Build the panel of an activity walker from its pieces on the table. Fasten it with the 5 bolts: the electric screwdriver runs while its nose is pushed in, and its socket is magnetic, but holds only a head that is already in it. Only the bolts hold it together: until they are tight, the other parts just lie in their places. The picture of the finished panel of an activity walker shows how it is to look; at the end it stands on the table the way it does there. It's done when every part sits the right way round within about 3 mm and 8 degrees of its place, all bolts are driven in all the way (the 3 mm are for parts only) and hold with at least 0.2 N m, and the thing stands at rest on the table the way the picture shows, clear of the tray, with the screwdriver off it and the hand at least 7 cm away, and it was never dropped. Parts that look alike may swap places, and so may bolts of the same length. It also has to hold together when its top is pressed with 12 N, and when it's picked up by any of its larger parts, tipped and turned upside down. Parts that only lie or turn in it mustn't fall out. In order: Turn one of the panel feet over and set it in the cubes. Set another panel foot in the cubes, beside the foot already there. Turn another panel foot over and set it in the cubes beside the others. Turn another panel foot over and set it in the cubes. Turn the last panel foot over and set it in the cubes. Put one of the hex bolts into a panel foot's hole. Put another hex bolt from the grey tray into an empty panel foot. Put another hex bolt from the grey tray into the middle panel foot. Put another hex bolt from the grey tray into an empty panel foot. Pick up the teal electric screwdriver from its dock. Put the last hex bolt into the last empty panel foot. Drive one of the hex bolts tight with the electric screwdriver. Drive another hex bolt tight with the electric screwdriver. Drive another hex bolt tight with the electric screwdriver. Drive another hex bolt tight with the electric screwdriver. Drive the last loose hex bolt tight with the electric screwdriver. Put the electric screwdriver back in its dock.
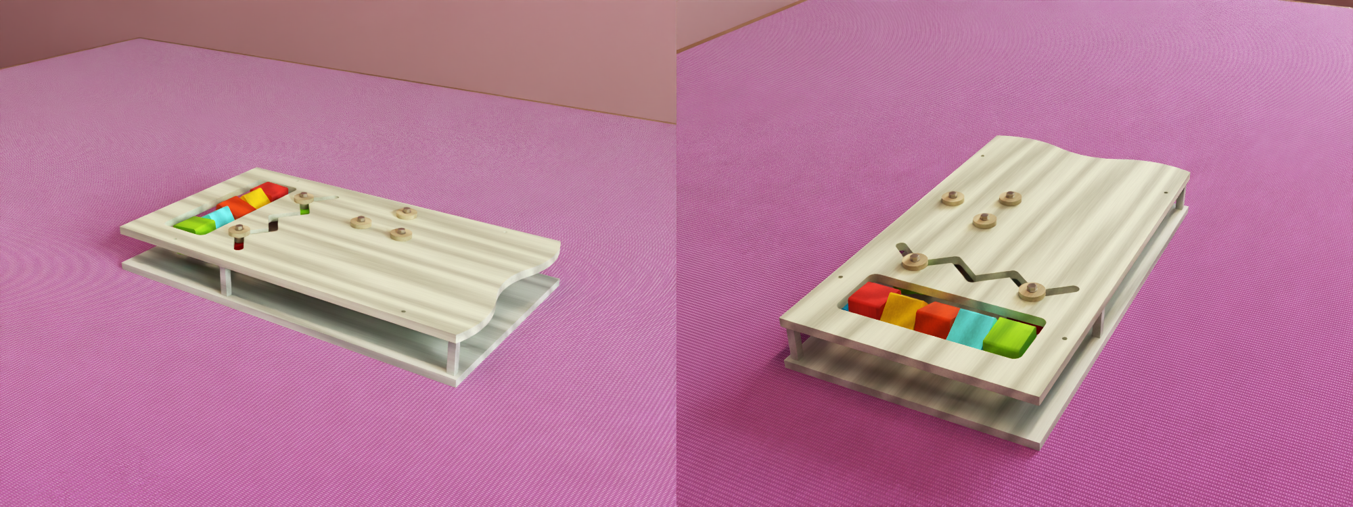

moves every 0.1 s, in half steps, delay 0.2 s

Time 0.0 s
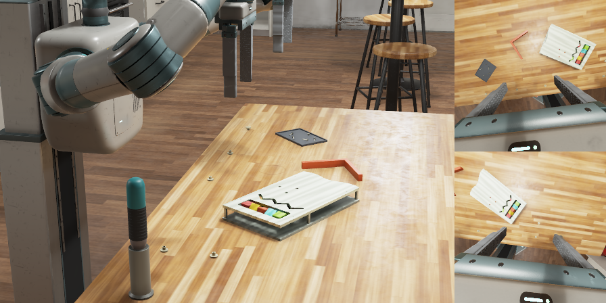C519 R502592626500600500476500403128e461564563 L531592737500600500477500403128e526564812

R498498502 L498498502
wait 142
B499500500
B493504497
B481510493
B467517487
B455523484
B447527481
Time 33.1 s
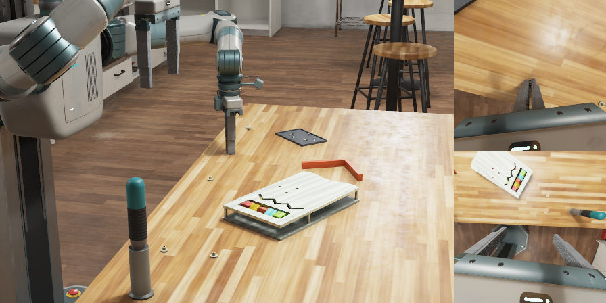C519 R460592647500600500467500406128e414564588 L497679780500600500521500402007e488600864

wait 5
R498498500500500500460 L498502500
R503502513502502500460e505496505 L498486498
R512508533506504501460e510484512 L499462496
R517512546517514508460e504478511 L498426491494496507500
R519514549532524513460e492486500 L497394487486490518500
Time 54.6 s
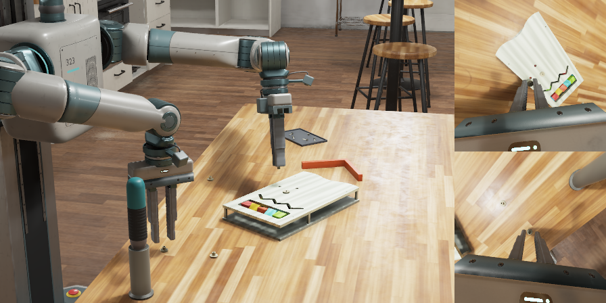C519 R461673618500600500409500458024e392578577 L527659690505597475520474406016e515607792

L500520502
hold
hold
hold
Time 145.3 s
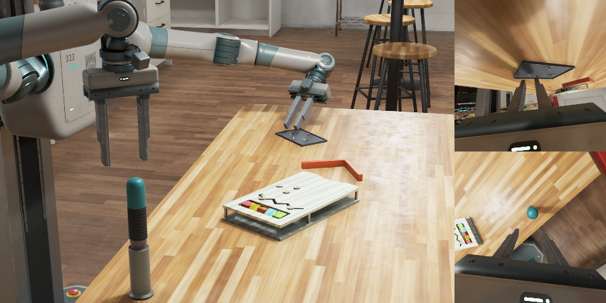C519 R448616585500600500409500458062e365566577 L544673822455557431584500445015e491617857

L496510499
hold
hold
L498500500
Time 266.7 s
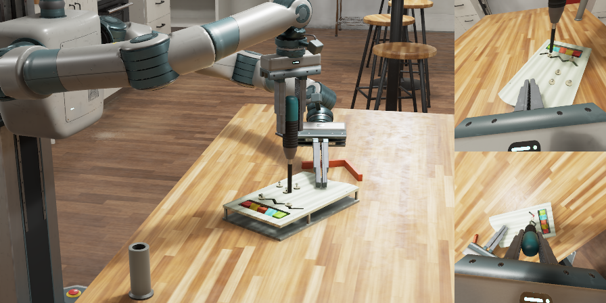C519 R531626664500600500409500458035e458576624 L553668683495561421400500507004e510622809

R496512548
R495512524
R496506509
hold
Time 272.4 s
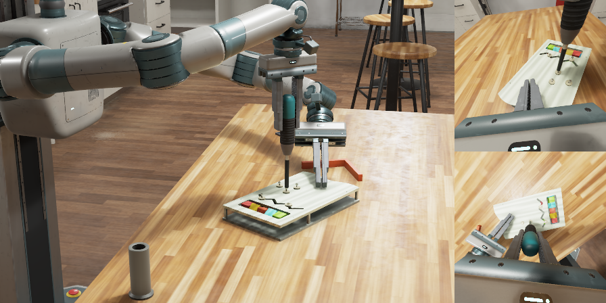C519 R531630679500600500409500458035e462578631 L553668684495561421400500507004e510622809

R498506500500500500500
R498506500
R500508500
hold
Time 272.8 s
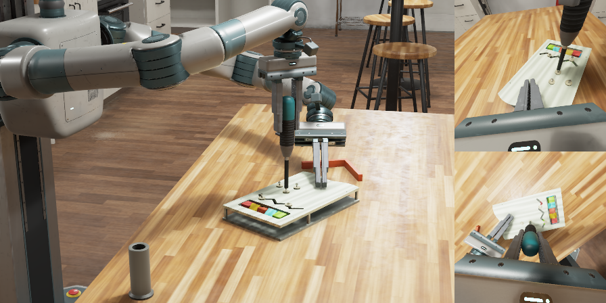C519 R530630679500600499409500458035e462578631 L553668684495561421400500507004e510622809

R498510498
hold
hold
hold
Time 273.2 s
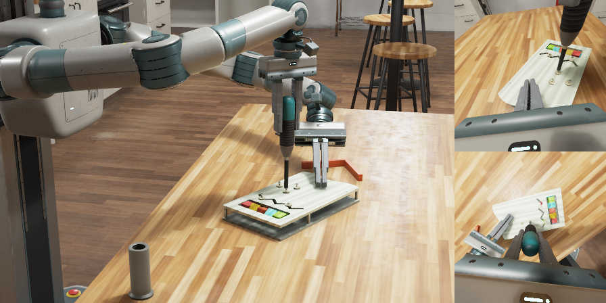C519 R530631679499600500409499458035e462578631 L553668684495561421400500507004e510622809

hold
hold
hold
hold
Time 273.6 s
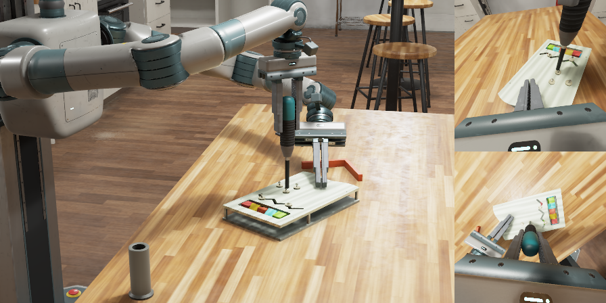C519 R530631678500600499409500458035e462578631 L553668684495561421400500507004e510622809

hold
hold
hold
hold
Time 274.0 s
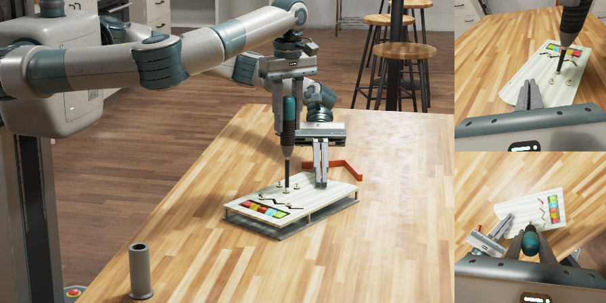C519 R531631679501600500409501458035e462579630 L553668684495561421400500507004e510622809

hold
hold
hold
hold
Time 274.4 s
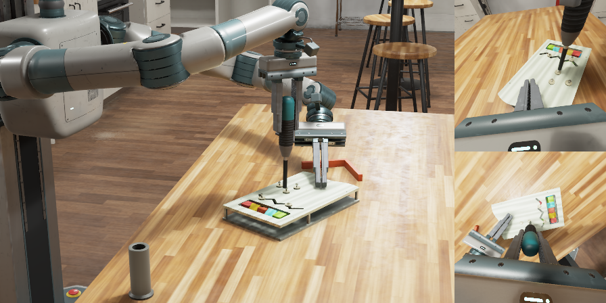C519 R530631679499600500409499458035e462579632 L552668684495561421400500507004e510622809

hold
hold
hold
hold
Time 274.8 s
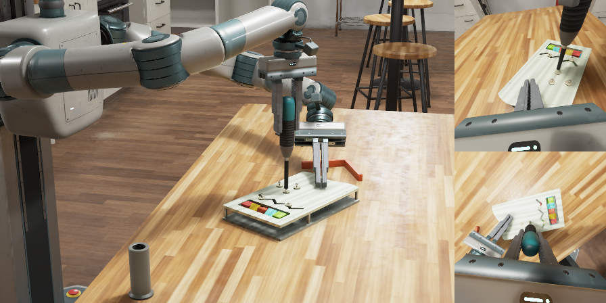C519 R530631678499600499409499458035e462578631 L552668684495561421400500507004e510622809

R499510496
hold
hold
hold
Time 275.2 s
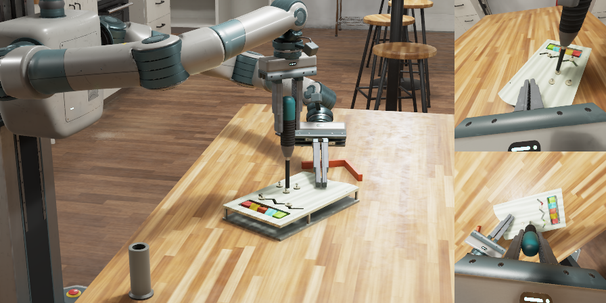C519 R531631678501600499409501458035e462578631 L553668684495561421400500507004e510622809

R502506500
R503492495
R497476493
hold
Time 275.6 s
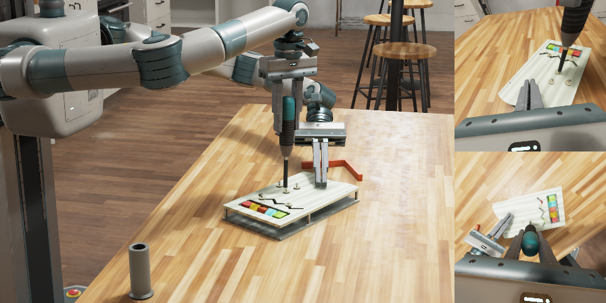C519 R530631679500600501409500458035e462579631 L553668684495561421400500507004e510622809

R495486503
hold
R498496502
hold
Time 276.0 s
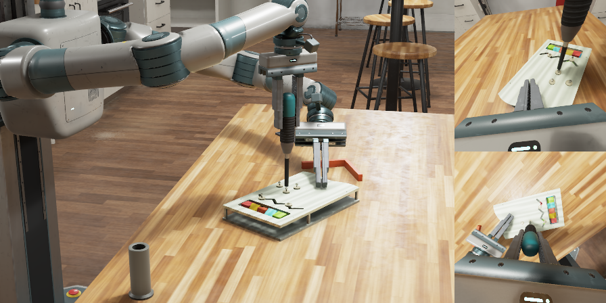C519 R530628678500600500409500458035e462577631 L553668684495561421400500507004e510622809

hold
hold
hold
hold
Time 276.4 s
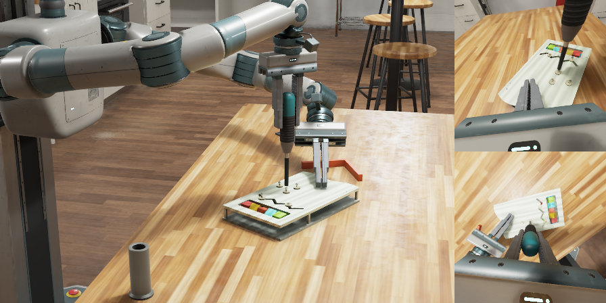C519 R531628679500600500409500458035e462577631 L553668684495561421400500507004e510622809

hold
hold
hold
hold
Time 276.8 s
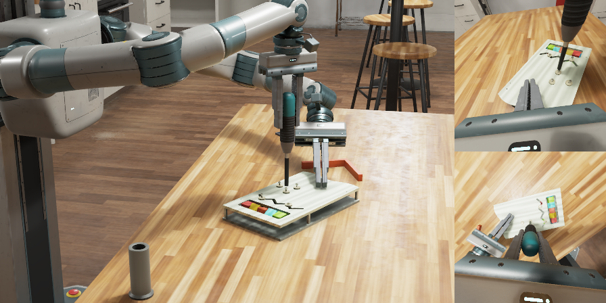C519 R531628679500600500409500458035e462577631 L553668684495561421400500507004e510622809

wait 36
R496498499
R498504500
R498510500
R498514500500498500500
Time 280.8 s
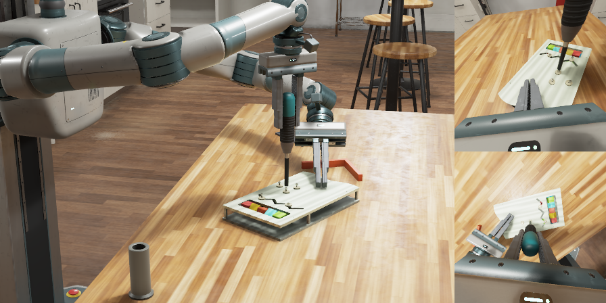C519 R530628679500600500409500458035e462577631 L553668684495561421400500507004e510622809

R498514502
R496516499
R498514500
R498508500
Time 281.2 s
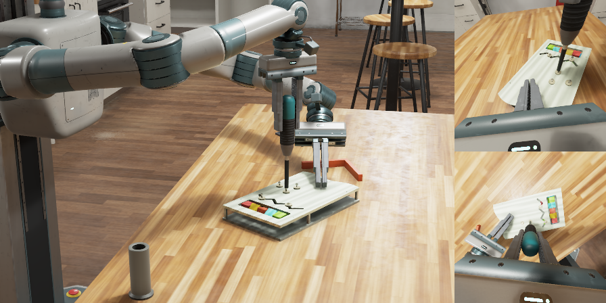C519 R530630679500600500410500457035e462578631 L553668684495561421400500507004e510622809

hold
R498508500
R498508500
hold
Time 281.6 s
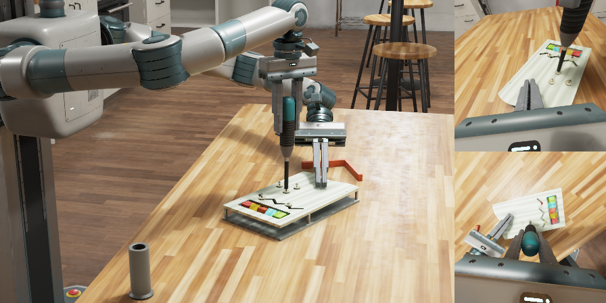C519 R530631679500600500410500457035e462579631 L553668684495561421400500507004e510622809

R498508500
R498508498
hold
R498510500
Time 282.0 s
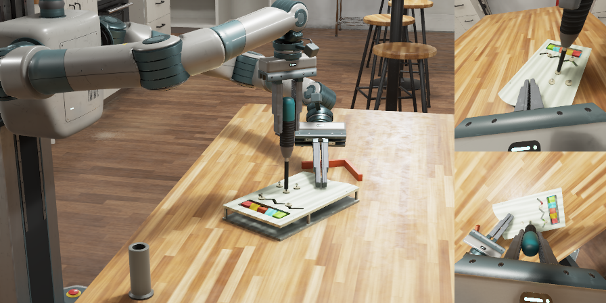C519 R530631679500600500410500457035e462579631 L553668684495561421400500507004e510622809

hold
R498508500
R498508500
hold
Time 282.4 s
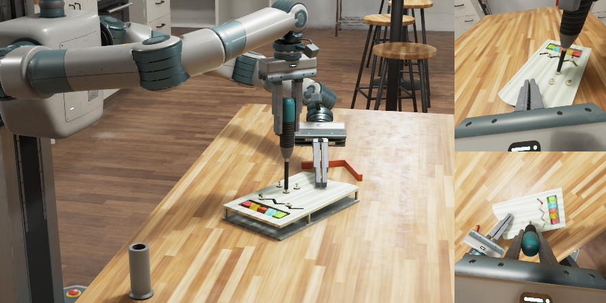C519 R530632679500600500410500457035e462579631 L553668684495561421400500507004e510622809

hold
R498510500
hold
hold
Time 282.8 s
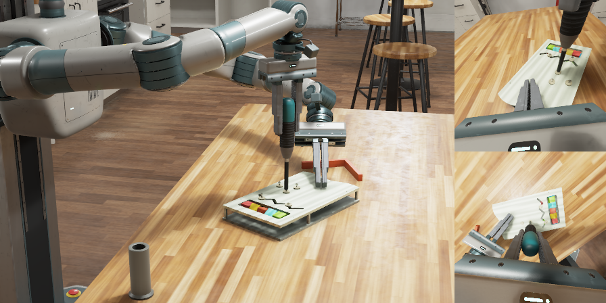C519 R530632679500600500410500457035e462579631 L553668684495561421400500507004e510622809

hold
hold
hold
hold
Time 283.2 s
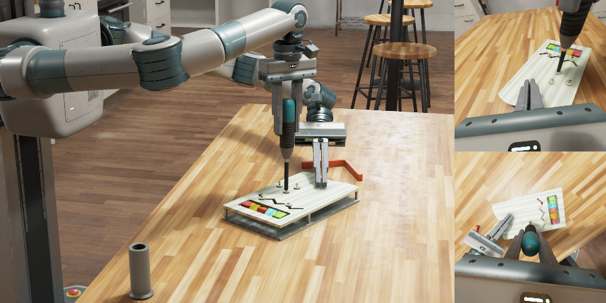C519 R530632679500600500410500457035e462579631 L553668684495561421400500507004e510622809

hold
hold
hold
hold
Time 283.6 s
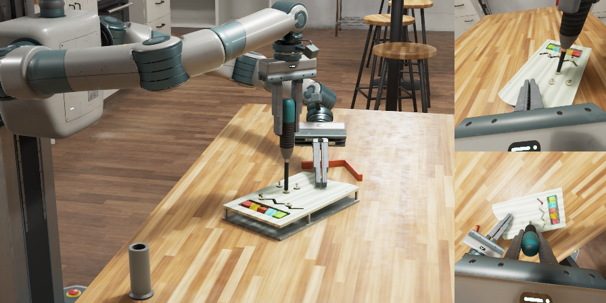C519 R530632679500600500410500457035e462579631 L553668684495561421400500507004e510622809

R498508500e505520503
hold
hold
R498510500
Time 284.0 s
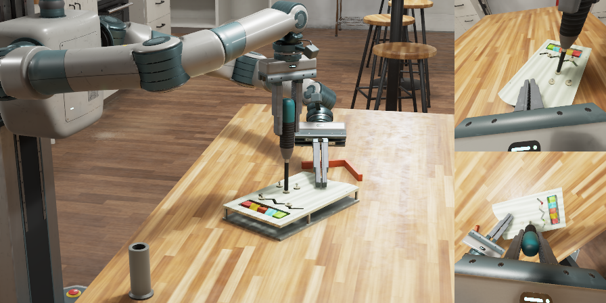C519 R530632679500600500410500457035e462580631 L553668684495561421400500507004e510622809

hold
R498508498
hold
R498508498
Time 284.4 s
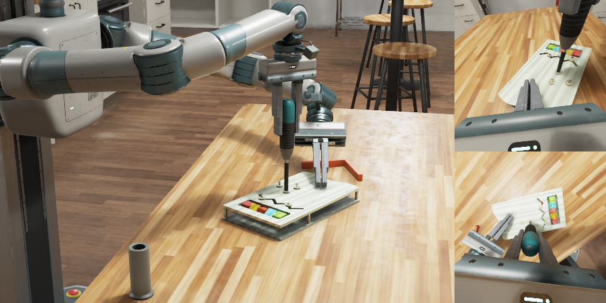C519 R530632679500600500410500457035e462581631 L553668684495561421400500507004e510622809

hold
R498510500
hold
hold
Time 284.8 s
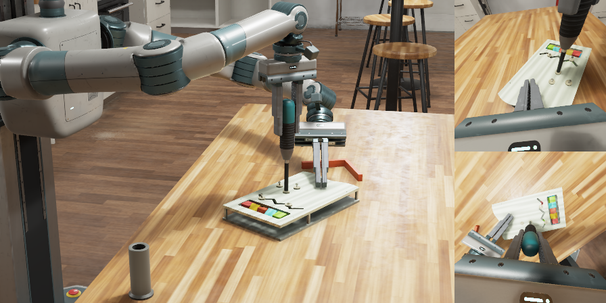C519 R530632679500600500410500457035e462581631 L553668684495561421400500507004e510622809

hold
hold
R498510500
hold
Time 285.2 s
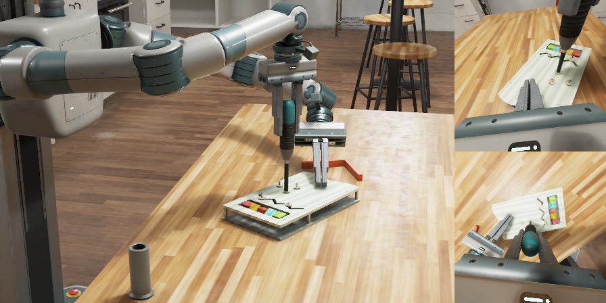C519 R530633679500600500410500457035e462581631 L553668684495561421400500507004e510622809

hold
hold
hold
hold
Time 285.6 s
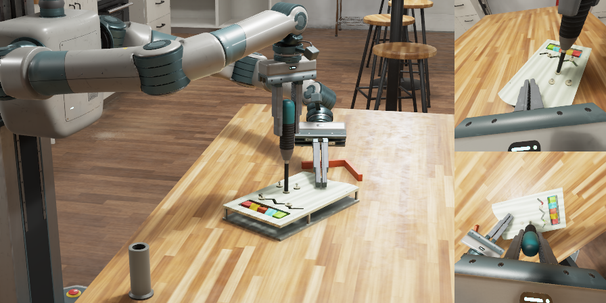C519 R530633679500600500410500456035e462581631 L553668684495561421400500507004e510622809

hold
hold
R498510500
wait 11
R498492498
R498466500
R505454505e502458521
R513454515
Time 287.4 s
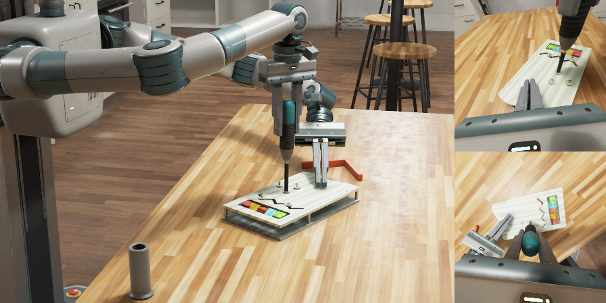C519 R530633679500600500410500457035e462581631 L553668684495561421400500507004e510622809

R525468528
R535484538
R534502535
R523512525
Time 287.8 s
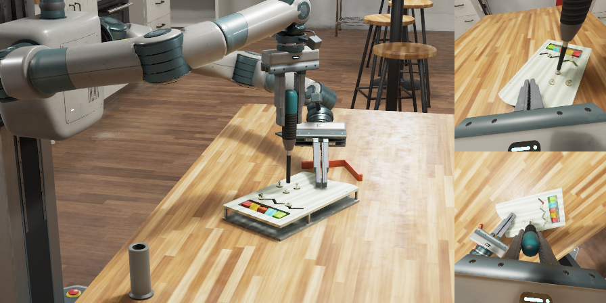C519 R532627681500600500410500457035e463575635 L553668684495561421400500507004e510622809

R512512513
R504506503
hold
hold
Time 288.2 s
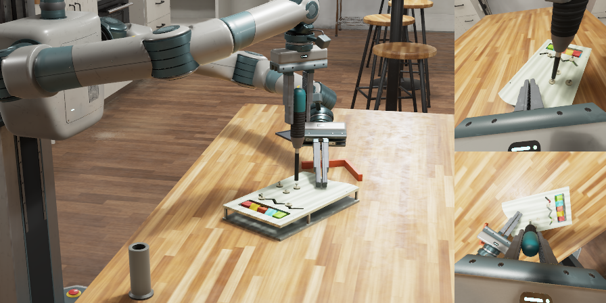C519 R537628686500600500410500457035e466576642 L553668684495561421400500507004e510622809

hold
hold
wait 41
R496498499
R496504499
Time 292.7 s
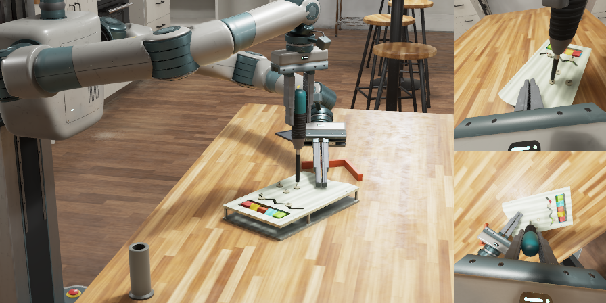C519 R538628686500600500410500457035e466576642 L553668684495561421400500507004e510622809

R496510499
R496514497
R496514497
R496514499
R498512500
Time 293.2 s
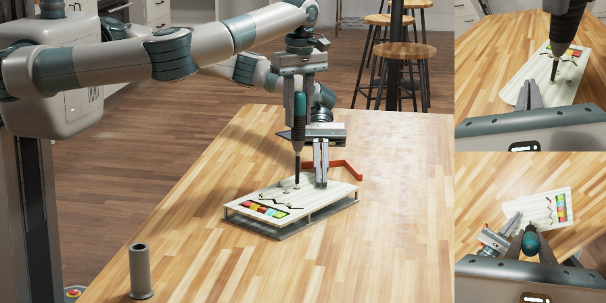C519 R538630686500600500410500457035e466577642 L553668684495561421400500507004e510622809

hold
hold
R498508500
hold
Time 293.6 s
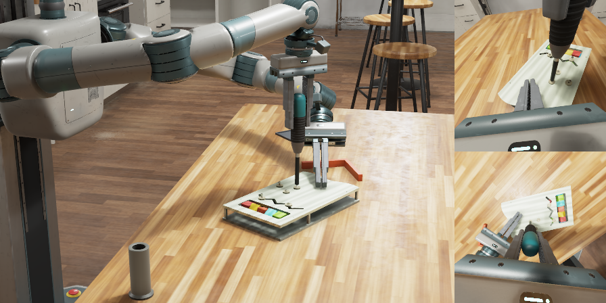C519 R537631686500600500410500457035e466577641 L553668684495561421400500507004e510622809

R498510500
R498510500
hold
R498510500
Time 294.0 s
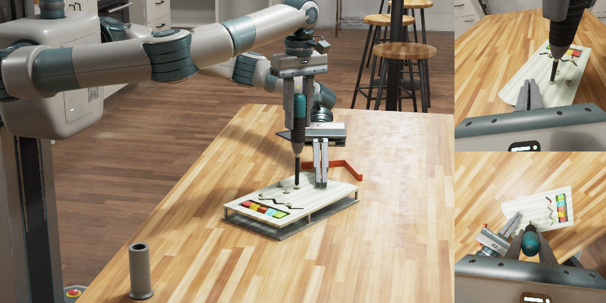C519 R537631686500600500410500457035e466578641 L553668684495561421400500507004e510622809

hold
R498510500
R498510500
hold
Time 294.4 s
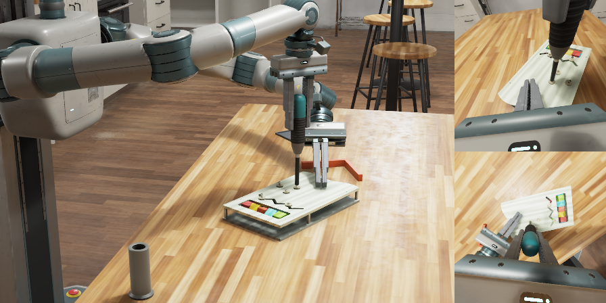C519 R537631686500600500410500457035e466578641 L553668684495561421400500507004e510622809

R498510500
R498512498
hold
hold
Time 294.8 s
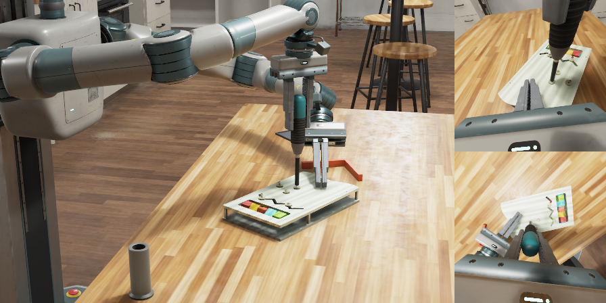C519 R537632686500600500410500457035e466578641 L553668684495561421400500507004e510622809

R498510500
hold
hold
hold
